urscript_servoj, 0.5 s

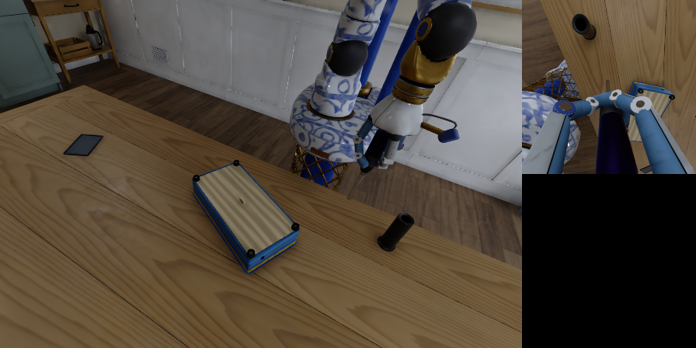R joints -32 7 -1 125 -3 47 75, 364 169 254, 3 -3 -100, 74 -67 4, 21, tips 0 -16 146, 9 -13 138, 5 23 140. Torso joints 563. Base. Camera 854 129 577, -67 -30 -68, -48 87 9
servoj([-0.5597, 0.1225, -0.0238, 2.1757, -0.0495, 0.8262, 1.3123])
rq_move(218)
set_thumb([0.000, -0.016, 0.146])
set_index([0.009, -0.013, 0.138])
set_middle([0.005, 0.023, 0.140])
set_torso([0.563])
set_base([0.000, 0.000, 0.0000])

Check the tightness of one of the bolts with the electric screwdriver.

servoj([-0.7426, 0.2232, 0.0829, 2.0203, -0.0804, 0.8868, 1.6161])
rq_move(245)
set_thumb([0.000, 0.006, 0.134])
set_index([-0.012, -0.007, 0.128])
set_middle([0.012, -0.007, 0.128])
